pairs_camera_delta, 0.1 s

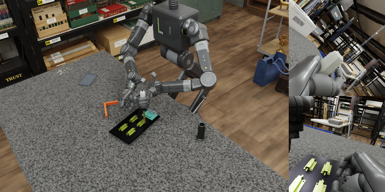R -97 92 1662, 16 99 6, -72 16 -68, 1, tips 18 35 107, 18 60 108, 6 43 74, -10 40 66, -22 39 60. L -69 27 1522, -93 23 -29, -36 -44 82, 0, tips 35 -65 102, 20 -40 65, 5 -39 65, -9 -35 61, -22 -33 58. Base. Camera 1155, -5 -79 -61

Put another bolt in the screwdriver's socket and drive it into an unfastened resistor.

R: position x=+0 y=+0 z=+0 grip=-1 thumb thumb_x=+0 thumb_y=+0 thumb_z=+0 index index_x=+0 index_y=+0 index_z=+0 middle middle_x=+0 middle_y=+0 middle_z=+0 ring ring_x=+0 ring_y=+0 ring_z=+0 little little_x=+0 little_y=+0 little_z=+0 | L: position x=-2 y=+0 z=+2 rotation rx=+0.0 ry=-0.2 rz=+0.3 thumb thumb_x=+0 thumb_y=+0 thumb_z=+0 index index_x=+1 index_y=-7 index_z=-7 middle middle_x=+0 middle_y=-8 middle_z=-5 ring ring_x=-1 ring_y=-8 ring_z=-6 little little_x=+0 little_y=-6 little_z=-9 | base forward=+0 left=+0 turn_left=+0.0
